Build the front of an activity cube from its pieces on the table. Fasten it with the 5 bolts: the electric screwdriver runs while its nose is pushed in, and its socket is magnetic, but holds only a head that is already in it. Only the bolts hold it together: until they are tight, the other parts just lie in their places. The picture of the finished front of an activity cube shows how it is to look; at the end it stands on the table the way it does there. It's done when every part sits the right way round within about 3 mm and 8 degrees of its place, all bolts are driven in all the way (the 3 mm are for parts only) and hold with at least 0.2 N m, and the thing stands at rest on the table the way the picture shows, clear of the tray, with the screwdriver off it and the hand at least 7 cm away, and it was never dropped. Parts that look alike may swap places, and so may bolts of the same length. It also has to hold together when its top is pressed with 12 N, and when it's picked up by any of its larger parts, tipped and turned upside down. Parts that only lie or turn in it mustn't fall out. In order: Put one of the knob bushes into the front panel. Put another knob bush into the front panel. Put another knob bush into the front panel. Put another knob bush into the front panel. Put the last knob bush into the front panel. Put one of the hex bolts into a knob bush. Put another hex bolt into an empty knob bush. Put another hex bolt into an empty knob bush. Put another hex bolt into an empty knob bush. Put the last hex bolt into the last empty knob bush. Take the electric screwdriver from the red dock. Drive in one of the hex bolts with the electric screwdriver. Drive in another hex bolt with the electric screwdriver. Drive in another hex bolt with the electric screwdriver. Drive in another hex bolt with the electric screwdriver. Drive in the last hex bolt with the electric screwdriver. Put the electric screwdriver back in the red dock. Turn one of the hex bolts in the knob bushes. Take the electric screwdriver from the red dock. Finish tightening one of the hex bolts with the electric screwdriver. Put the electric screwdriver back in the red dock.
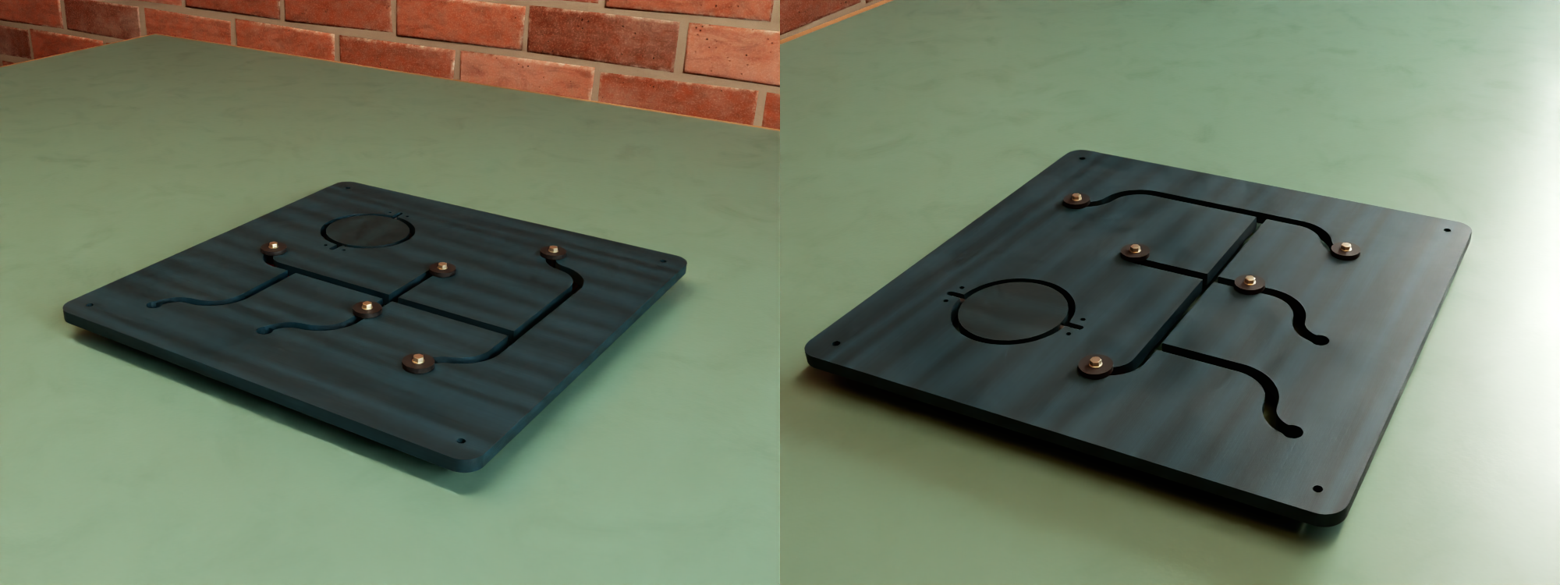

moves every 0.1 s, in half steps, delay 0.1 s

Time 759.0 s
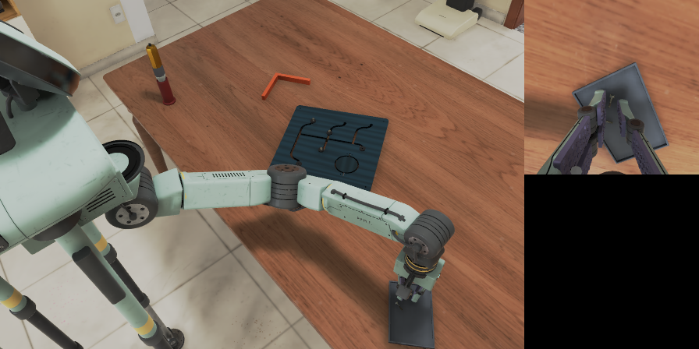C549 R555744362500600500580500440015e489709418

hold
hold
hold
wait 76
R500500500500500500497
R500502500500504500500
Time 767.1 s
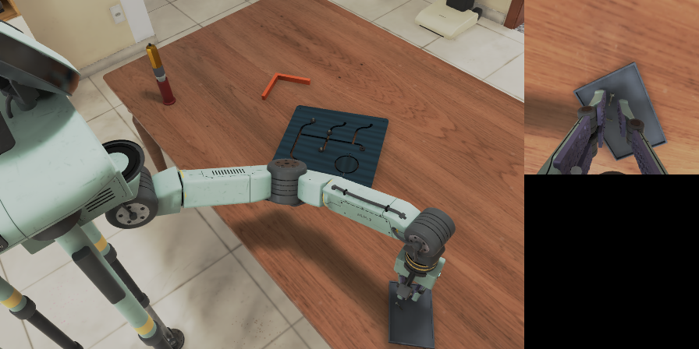C549 R555743362500600500580500440015e489707419

R500502502500508500500
R500504502500510500500
R500504502500512500500
R500504500500512500500
R500504502500512500500
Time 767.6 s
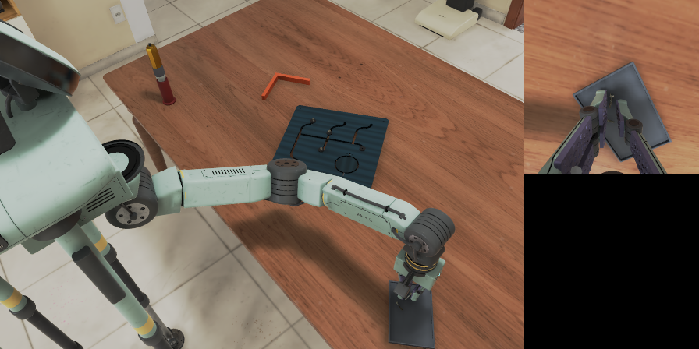C549 R555744363500600500576500435012e489707420

R500504502500512500500
R500504502500512500500
R500506500500512500500
R500506502500512500500
R500512502500508500500
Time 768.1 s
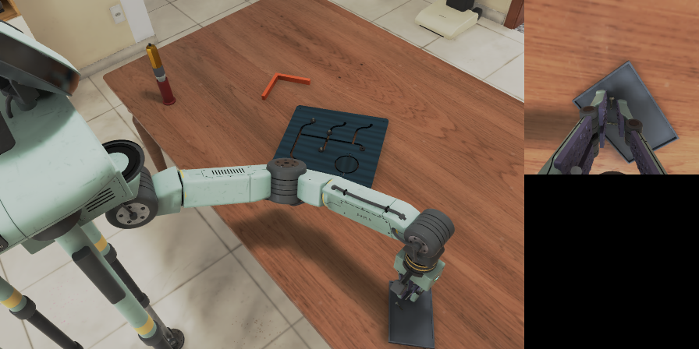C549 R556745363500600500567500426012e489707420

R500518500500504500500
R500516500
R502506500500500500488
hold
R500502500
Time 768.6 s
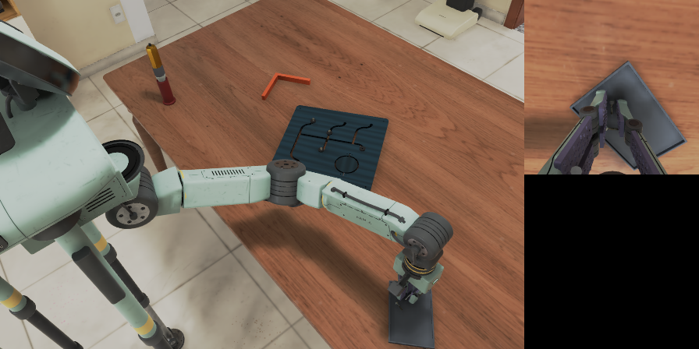C549 R556748363500600500565500424011e489708420

hold
hold
hold
hold
hold
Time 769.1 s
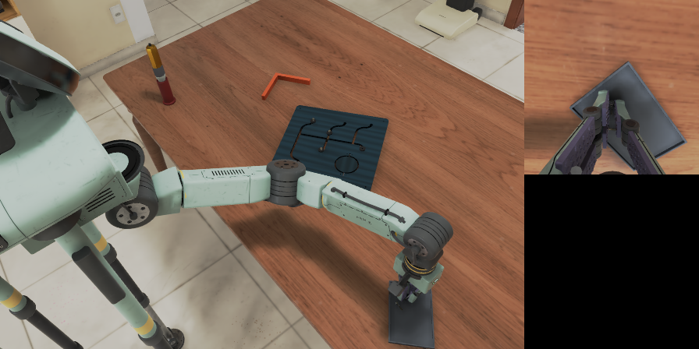C549 R556748363500600500565500424006e489708420

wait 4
Re482584432
hold
hold
hold
R500502500502500500500
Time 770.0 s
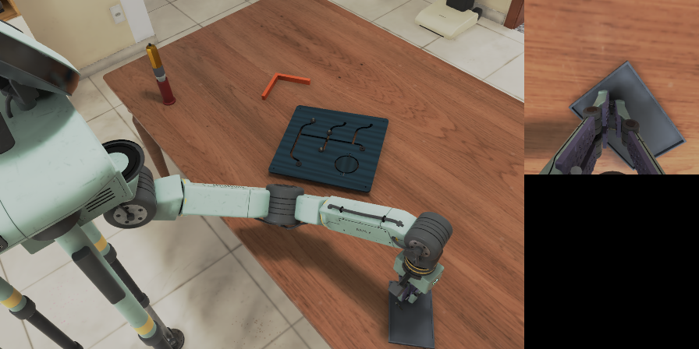C549 R556748363500600500565500424006e487719412

hold
hold
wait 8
R500498500
R500492500e503490505
R500482502
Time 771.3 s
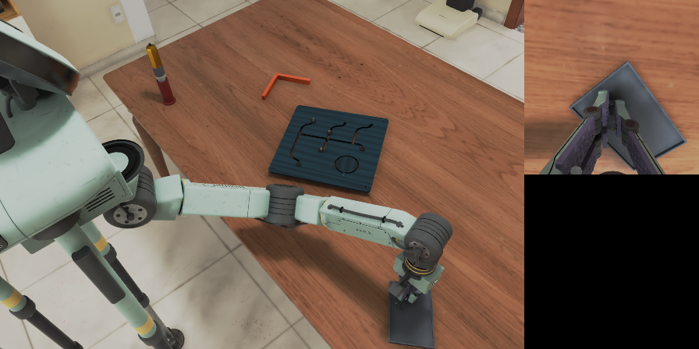C549 R556748363500600500565500424006e487719412

R499470504500502500500e508470517
R497462513500512500500e509458531
R496456536500532500500e506450552
R494460557498548500500e500446570
R493476567498558502500e490444582
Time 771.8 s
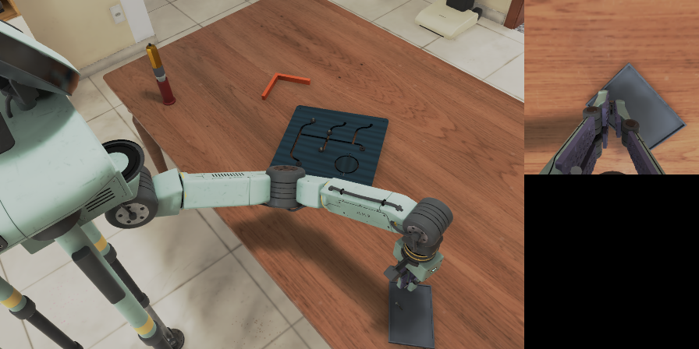C549 R555739368501600501552500415006e488710419

R490492574498564502500e483442586
R492500574498564502500e477442581
R493500576500564502500e474436576
R494498571500562500500e475444563
R493498569500562500500
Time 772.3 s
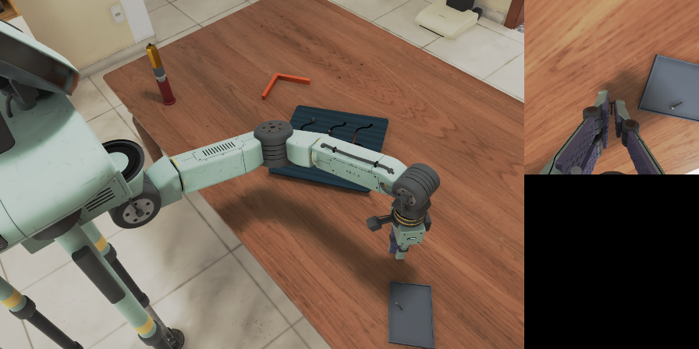C549 R553737389500600501491501400006e482692443

R493500569498562502500
R494502571500564502500e472494541
R494502573500564500500
R494500573500562500500
R494498573500562500500
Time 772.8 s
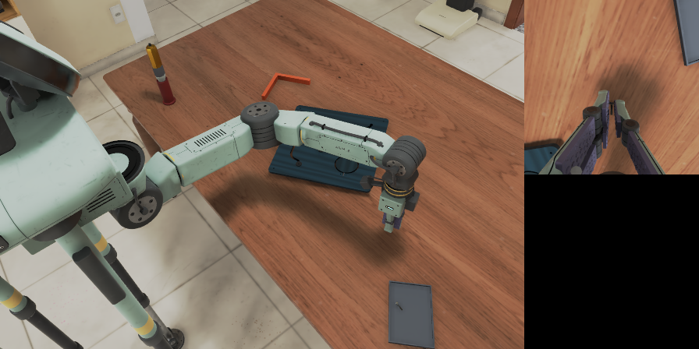C549 R551737406500600500443500418006e477691453

R494500573502564500500e471490533
R494500573502564500500
R496498573502564502500
R496500573502564502500
R496500571500562500500e473492527
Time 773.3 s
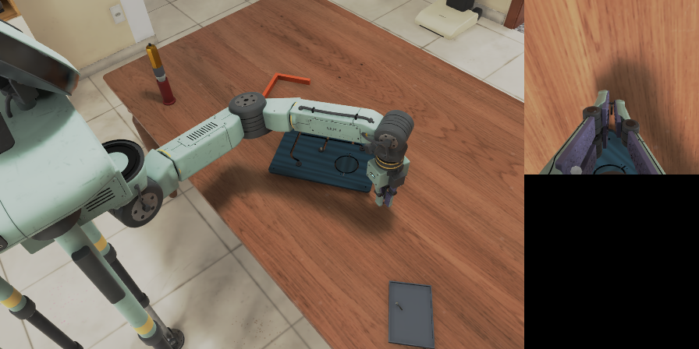C549 R550737426499600501407500464006e469689461

R493500569500562500500
R494500571500564500500
R497504566500562500500
R499512558502554500500e481498515
R499522541502538500500
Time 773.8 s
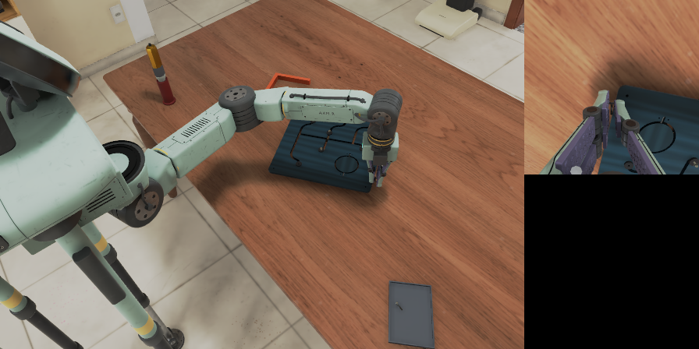C549 R549738444500600501402500520006e463689467

R499522525500524500500
R500516510
hold
hold
hold
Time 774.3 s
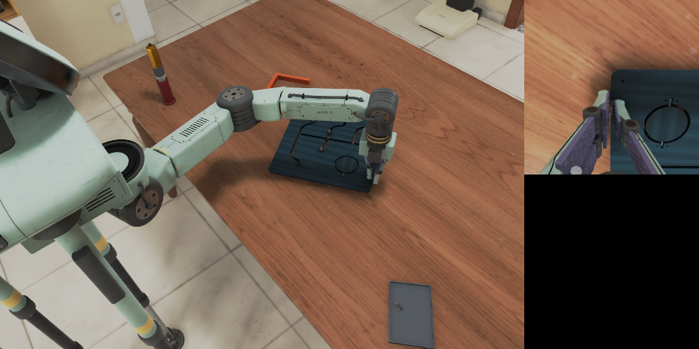C549 R548741449500600501406500534006e461690469

hold
hold
R500500500500502500500
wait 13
R498502500500498500500
R498504500
R498508500498498500500
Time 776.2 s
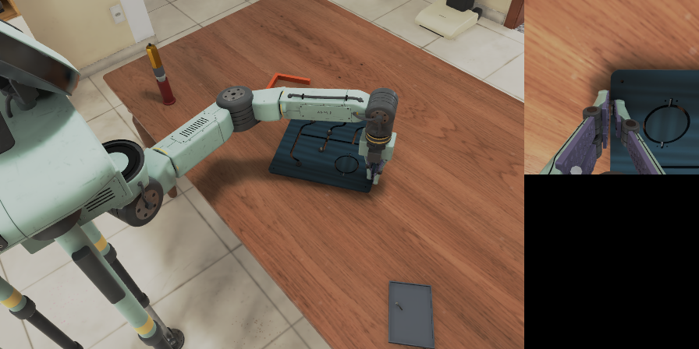C549 R548742449500600501406500534006e461690469

R498508498498498500500
R498506500
R500502500
R500500500500500500514
R500500500500500500507
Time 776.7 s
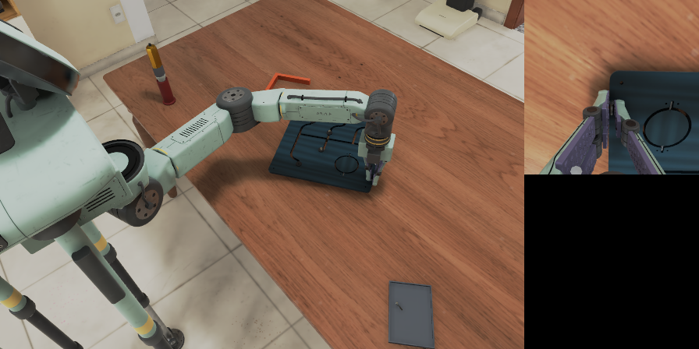C549 R548743449500600500406500533006e460691469

R500500500
hold
hold
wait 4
Re507566484
hold
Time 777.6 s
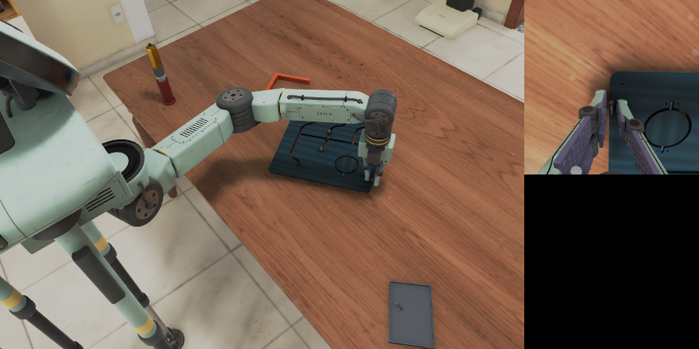C549 R548743449500600500406500533013e460691469

R500506500500498500503
R500494500504500499500
R500488498506500499500
R500486498517500494500
R499490494534500488500
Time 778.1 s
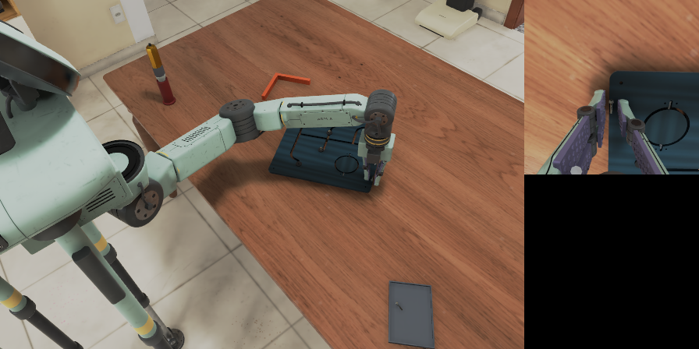C549 R548742449501600502406500533016e461699467

R496494493547502483500
R496496491555502481500
R496496491557500479500e510454498
R497498486559500478500e521442491
R497498488561500478500e532434478
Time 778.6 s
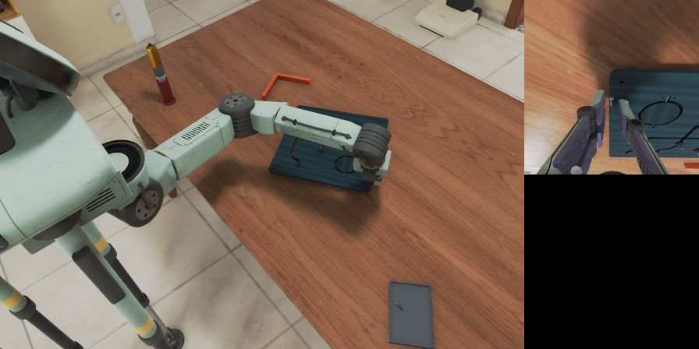C549 R547740447517586548406501533016e462689468

R495502487559500480500e543440464
R496500491557500481500e552432449
R496502491555500481500e557444436
R496506493545500483500
R499514494532500489500
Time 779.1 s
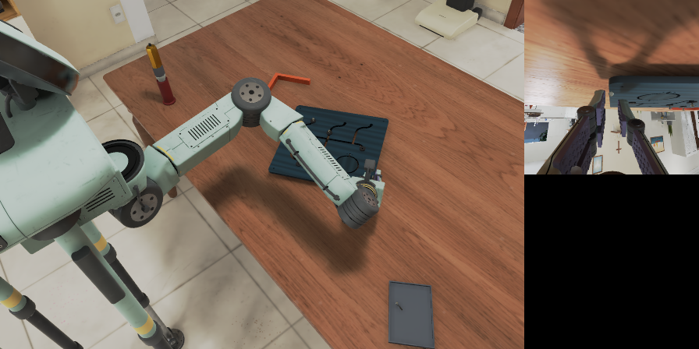C549 R546740444530550582406500534016e473676457

R499514496519500494500
hold
hold
hold
hold
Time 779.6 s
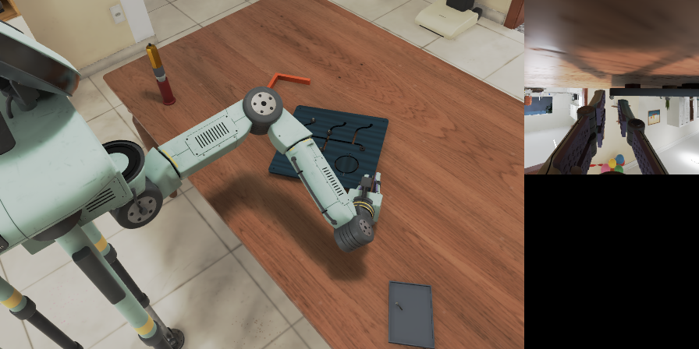C549 R546742443533534588406501534016e477678452

hold
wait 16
R501502504
R502506508
R502508510500500502500
R502508510
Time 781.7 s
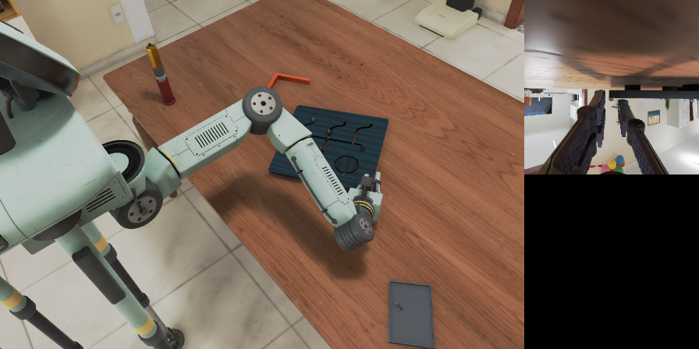C549 R546743444532534588406500534016e477679452

hold
R500502502
R502502500500500500484
hold
hold
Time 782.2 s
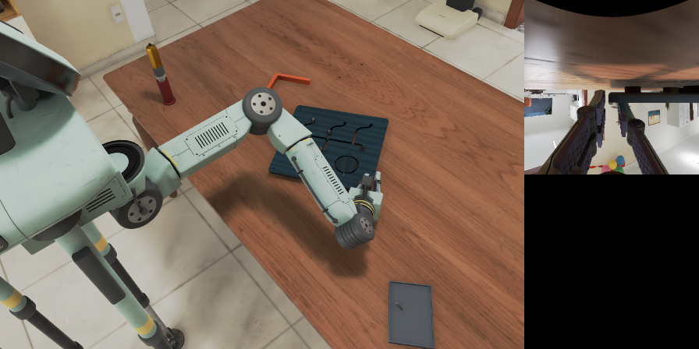C549 R547744445532534588406500534014e477679452

R500500500
hold
hold
hold
hold
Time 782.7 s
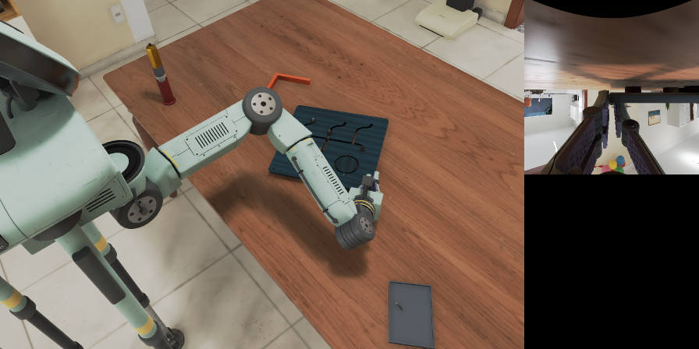C549 R547744445532534588406500534006e477679452

hold
hold
hold
hold
hold
Re479568525
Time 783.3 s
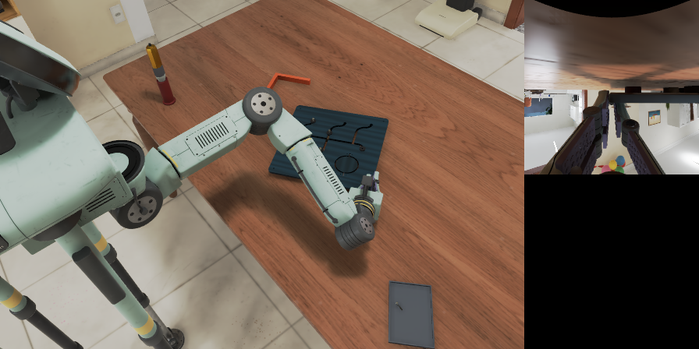C549 R547744445532534588406500534006e477679452

hold
R499502504
R501498504502500500500
hold
hold
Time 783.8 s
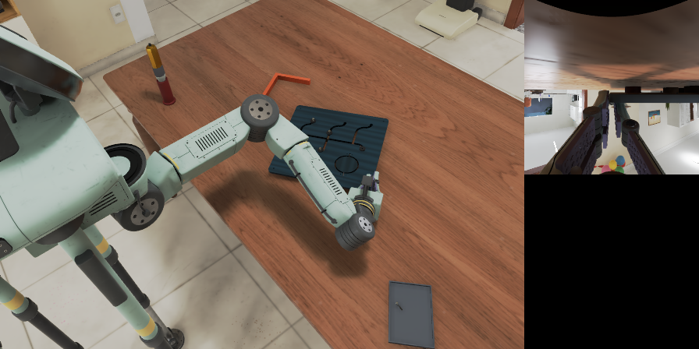C549 R547744445532534588406500534006e474688456

hold
R500506500
hold
hold
hold
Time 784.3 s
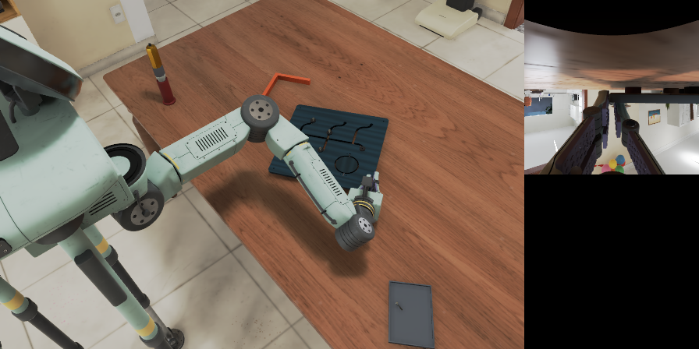C549 R547744445532534589406500534006e475688455

hold
hold
R500498500
R500492500e502484500
R498482500498500500500e500466500
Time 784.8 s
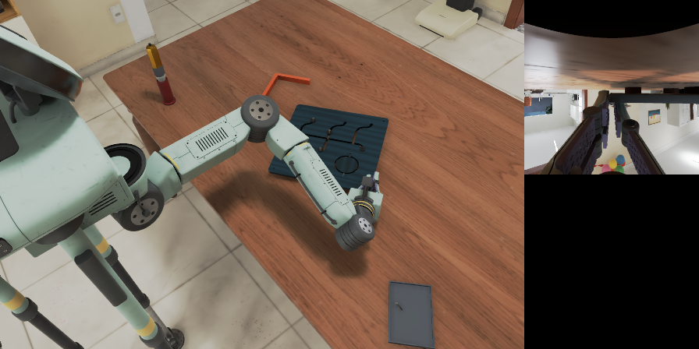C549 R547744445532534589406500534006e475688455

R492470502494500501500e497450503
R476466510481500506500e476426520
R452468521462500515500e443408546
R435468531449500520500e409418570
R428474535441498522500
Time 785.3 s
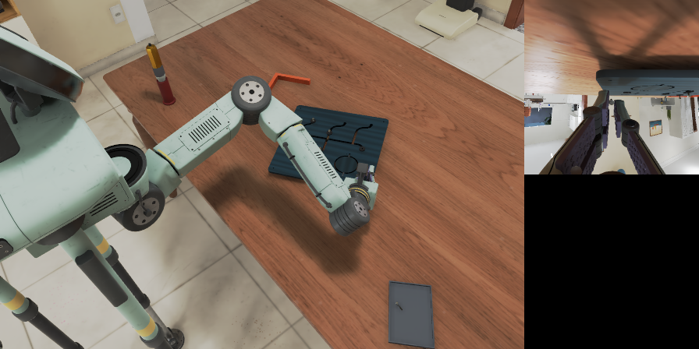C549 R541738447531547583406500535006e469672460

R426484535439498522500
R428486537439500522500
R428490537439500522500
R429492541439500522500e390522550
R429496541439500522500
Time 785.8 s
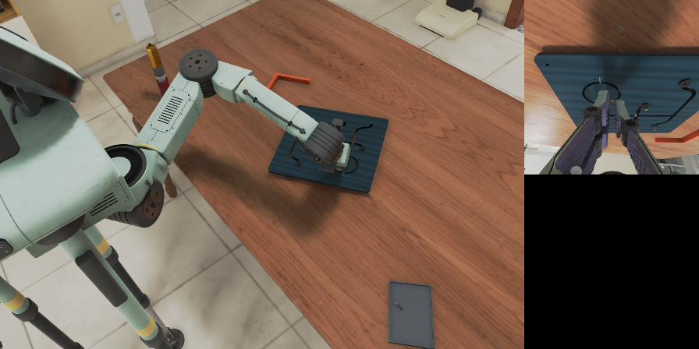C549 R522733457516588545406500535006e438668480

R427496541439500522500
R429504539441500522500
R429512539443500521500
R444524531453500517500e459546509
R464534521468500513500
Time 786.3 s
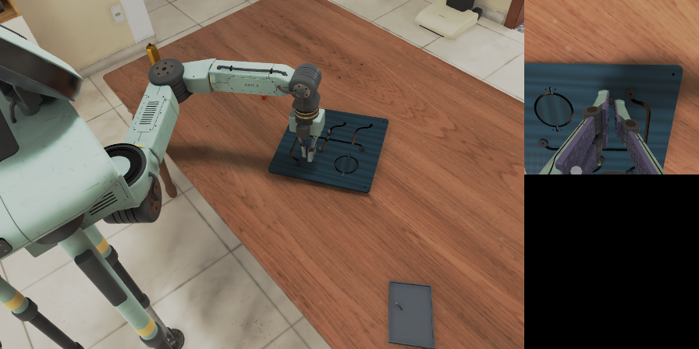C549 R503733467498600494406500535006e416679488

R482532510485500507500
hold
R498504502500500500500
R500500500
hold
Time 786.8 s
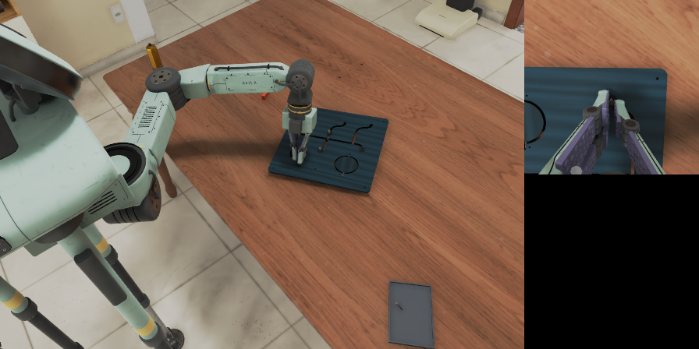C549 R498739470492597479406500535006e413685488

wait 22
R500500502
R501500504502500502500
R500502502
hold
R500504500
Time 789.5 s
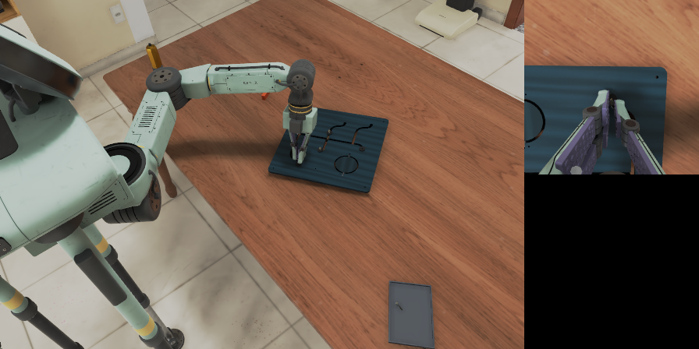C549 R498739470491598480406499535006e413684488

hold
R500504500
R500504500
R500504500
hold
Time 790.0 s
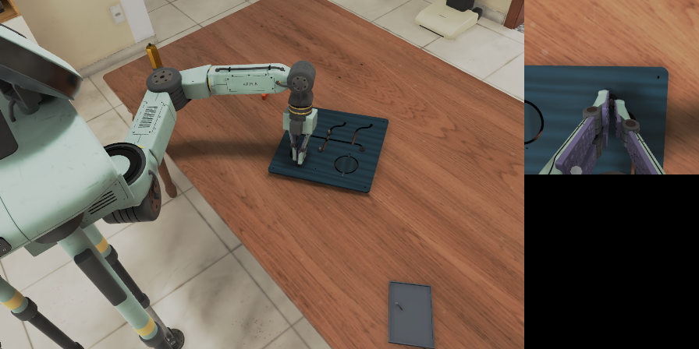C549 R498740470491598480406499535006e413685488

R500504500
hold
R500504500
hold
R500504500
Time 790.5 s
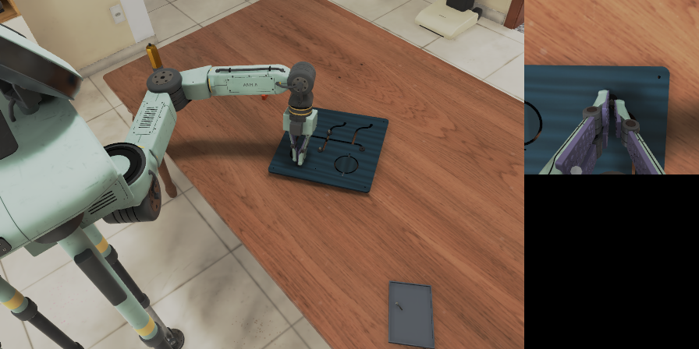C549 R498741470491598480406499535006e413686488

R500504500
R500504500
R500502500
R500502500
R500504500
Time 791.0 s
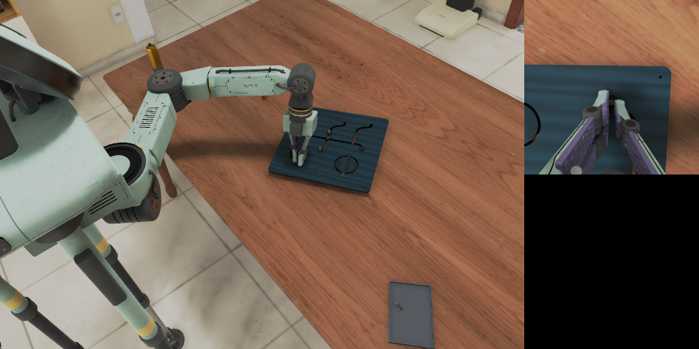C549 R498741470491598480406499535006e413686488

hold
hold
hold
hold
Re532686470
hold
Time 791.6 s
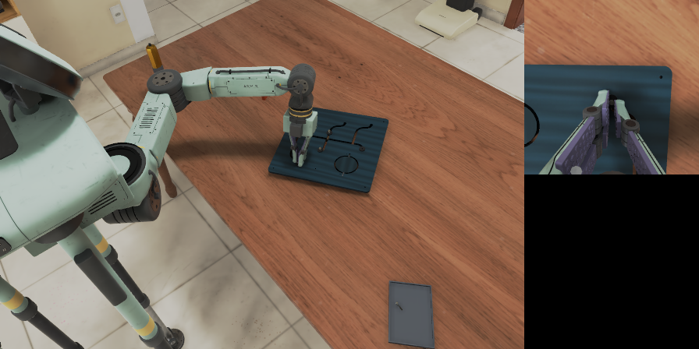C549 R499741470492598481407499536006e415694488

hold
hold
hold
hold
hold
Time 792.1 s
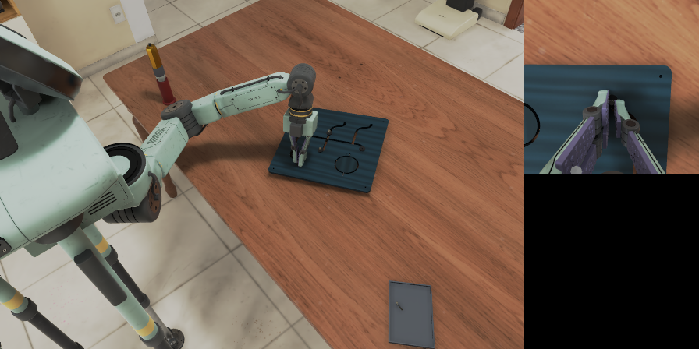C549 R498742470492598480406499535006e417710484

hold
hold
hold
hold
R498500500500500500514
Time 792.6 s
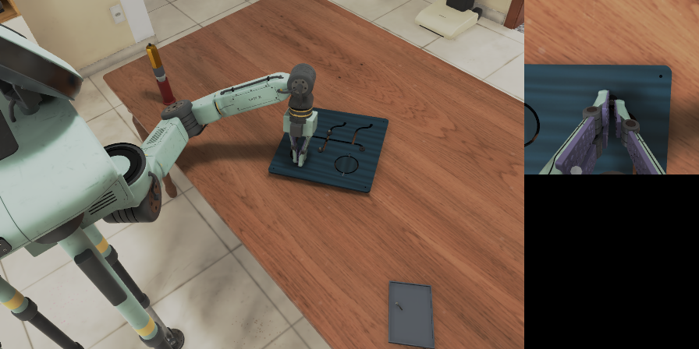C549 R498742470492598480406499535006e417710484

R498500500500500500508
hold
hold
hold
hold
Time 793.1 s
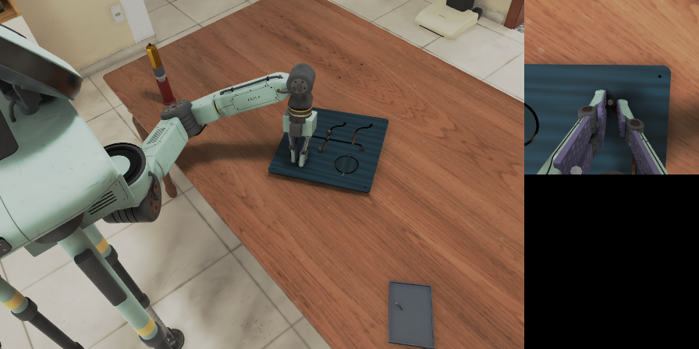C549 R498742470492598480406499535014e417710484

hold
hold
hold
hold
hold
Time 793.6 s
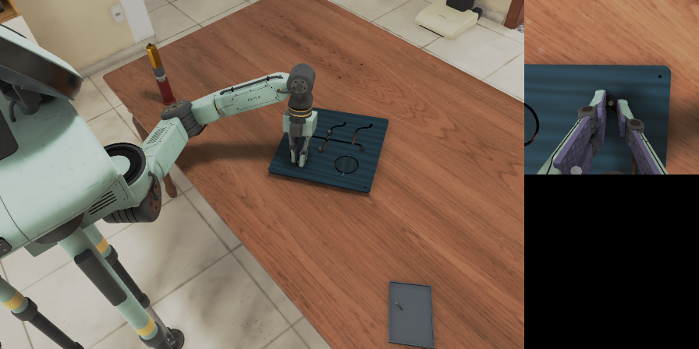C549 R498742470492598480406499535014e417710484

hold
hold
hold
hold
hold
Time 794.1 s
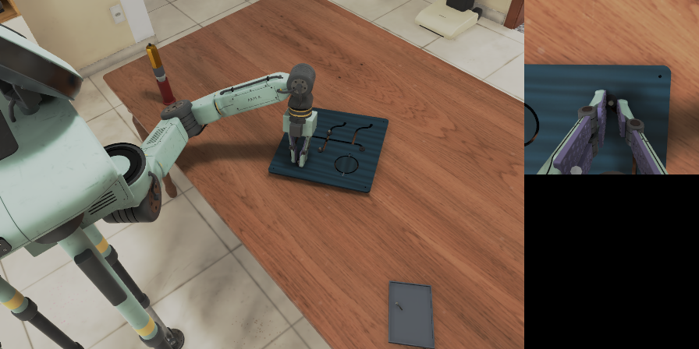C549 R498742470492598480406499535014e417710484

hold
hold
hold
hold
hold
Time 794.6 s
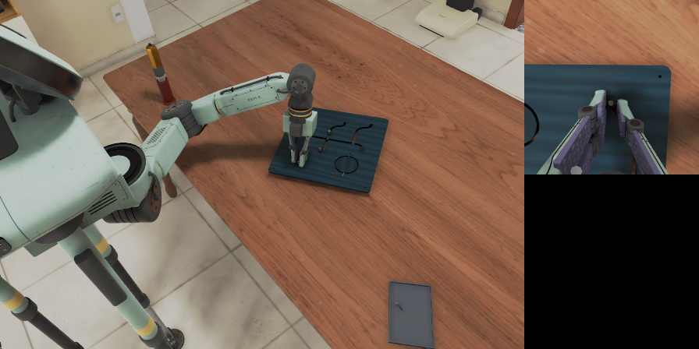C549 R498742470492598480406499535014e417710484

hold
hold
hold
hold
hold
hold
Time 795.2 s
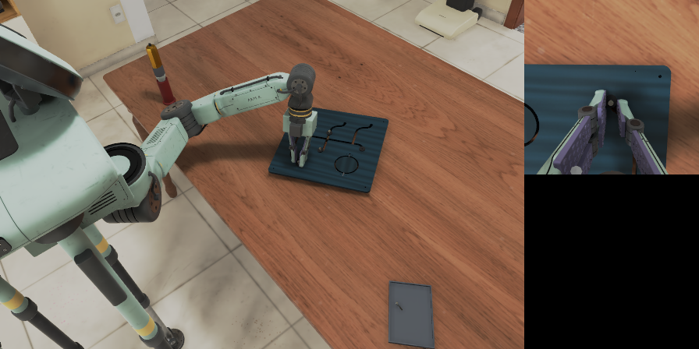C549 R498742470492598480406499535014e417710484

hold
hold
hold
hold
hold
hold
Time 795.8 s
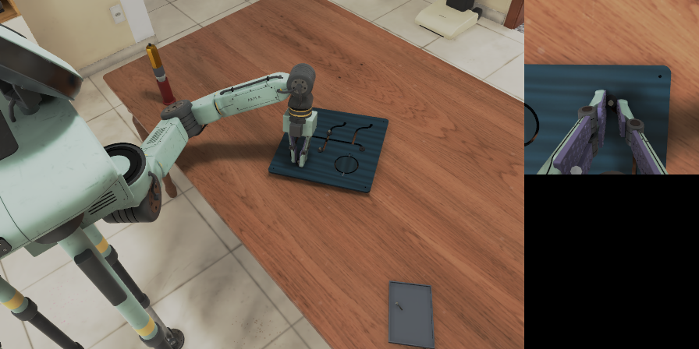C549 R498742470492598480406499535014e417710484

hold
hold
hold
hold
hold
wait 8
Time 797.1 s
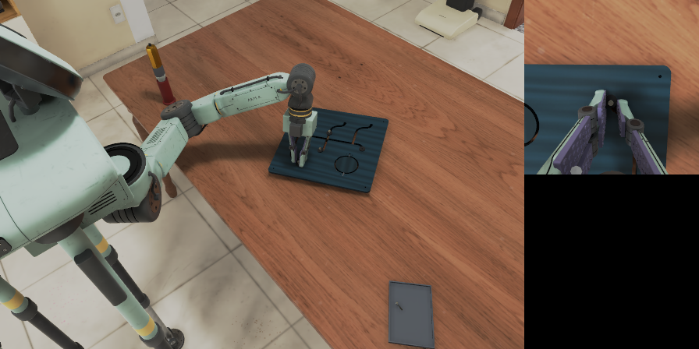C549 R498742470492598480406499535014e417710484

hold
hold
hold
hold
hold
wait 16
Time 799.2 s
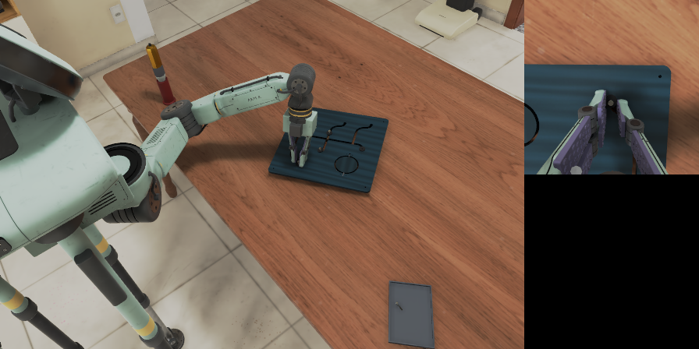C549 R498742470492598480406499535014e417710484

hold
hold
hold
hold
hold
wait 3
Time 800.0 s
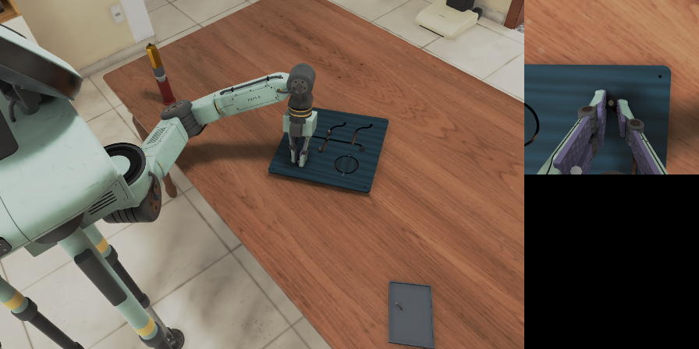C549 R498742470492598480406499535014e417710484

hold
hold
hold
hold
hold
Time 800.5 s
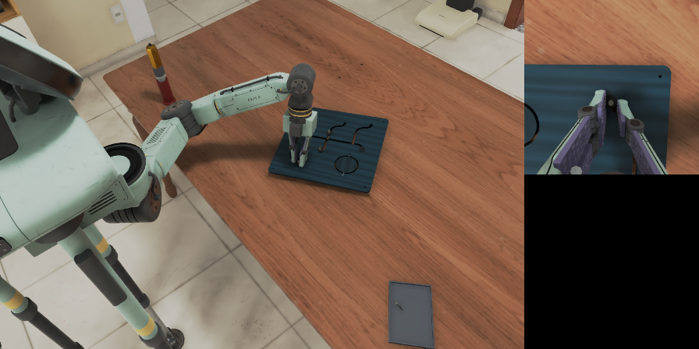C549 R498742470492598480406499535014e417710484

hold
hold
hold
hold
hold
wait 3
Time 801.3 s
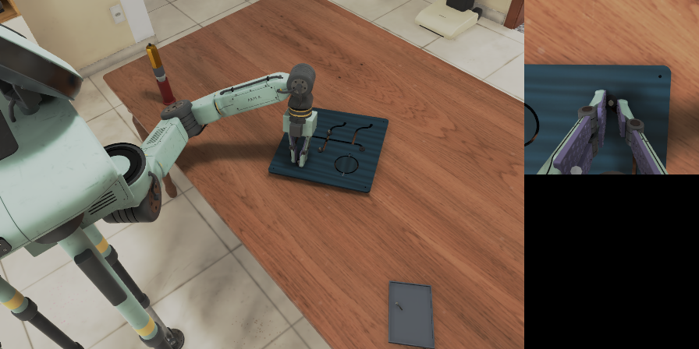C549 R498742470492598480406499535014e417710484

hold
hold
hold
hold
hold
hold
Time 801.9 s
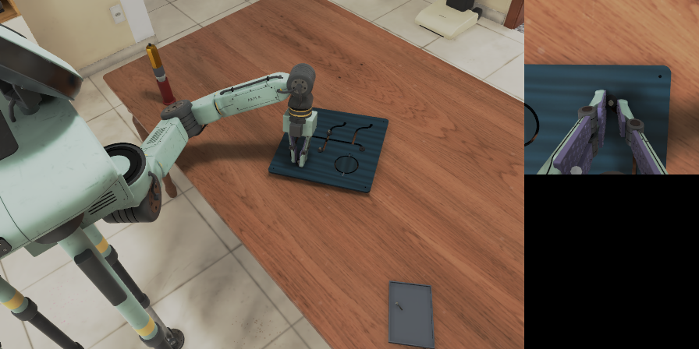C549 R498742470492598480406499535014e417710484

hold
hold
hold
hold
hold
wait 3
